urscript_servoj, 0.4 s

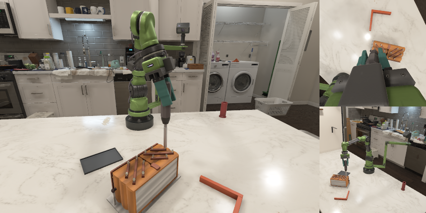R joints 23 13 -21 87 -1 86 -93, 379 -236 285, 33 12 -94, 33 -94 0, 33. Camera 634 -599 417, -59 74 -33, 78 62 0
servoj([0.4018, 0.2237, -0.3668, 1.5257, -0.0166, 1.4962, -1.6294])
rq_move(165)

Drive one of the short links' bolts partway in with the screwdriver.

servoj([0.3994, 0.2316, -0.3653, 1.5174, -0.0216, 1.5021, -1.6243])
rq_move(193)
